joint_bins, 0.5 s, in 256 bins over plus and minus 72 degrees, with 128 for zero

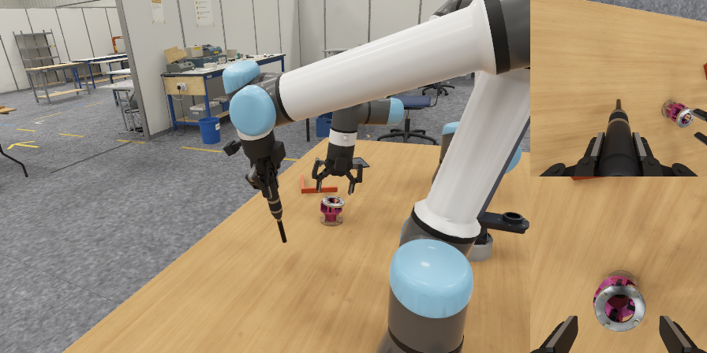R joints 38 8 122 137 92 -77, 370 -21 111, 13 5 -99, -90 -42 -14, 85. L joints -4 -14 121 105 75 -4, 439 247 231, 0 -27 -96, 0 -96 27, 31. Camera 34 938 586, 48 -79 -38, -87 -49 -8

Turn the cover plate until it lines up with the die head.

128 132 130 135 128 128 243 128 128 128 128 128 128 3
